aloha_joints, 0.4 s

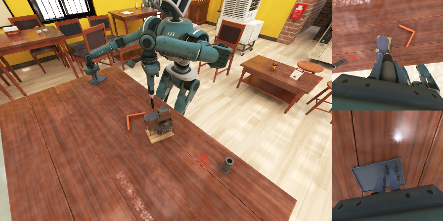R joints 49 52 -49 56 -113 82 -110, 506 -497 32, 0 0 -100, 96 30 0, 12. L joints 113 55 -95 97 -76 101 23, 458 284 351, 2 0 -100, -34 -94 0, 30. Torso joints 400. Base. Camera 802 780 766, -48 -53 -70, -75 66 1
[1.974, 0.960, -1.652, 1.698, -1.318, 1.770, 0.409, 0.28, 0.850, 0.907, -0.856, 0.979, -1.977, 1.427, -1.924, 0.11, 0.400, 0.000, 0.000, 0.000]

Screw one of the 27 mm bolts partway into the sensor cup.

[1.975, 0.960, -1.651, 1.698, -1.318, 1.771, 0.409, 0.00, 0.840, 0.892, -0.861, 0.952, -1.981, 1.403, -1.925, 0.11, 0.401, 0.000, 0.000, 0.000]
